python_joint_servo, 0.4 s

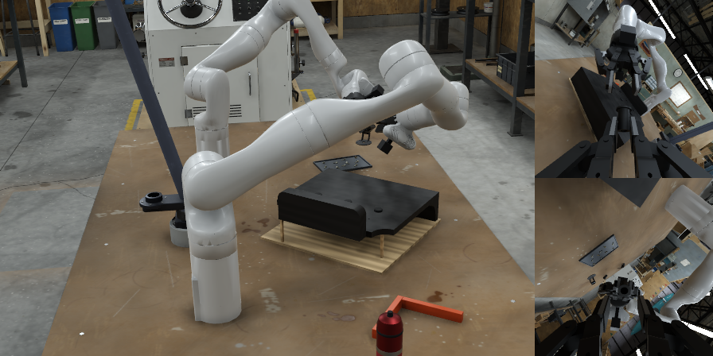R joints 6 67 -46 70 -34 52 67, 484 198 193, -37 84 -39, -79 -7 61, 38. L joints -50 69 -32 92 -36 83 97, 457 283 165, -11 -99 -7, -69 2 73, 16. Camera 100 -1606 814, 5 92 -38, 100 -7 -4
right.servo_j([0.107, 1.167, -0.796, 1.218, -0.589, 0.915, 1.174])
right.gripper.move(0.038)
left.servo_j([-0.873, 1.207, -0.553, 1.603, -0.634, 1.448, 1.694])
left.gripper.move(0.016)

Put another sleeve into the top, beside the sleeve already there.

right.servo_j([0.147, 1.185, -0.796, 1.208, -0.595, 0.882, 1.167])
left.gripper.move(0.000)
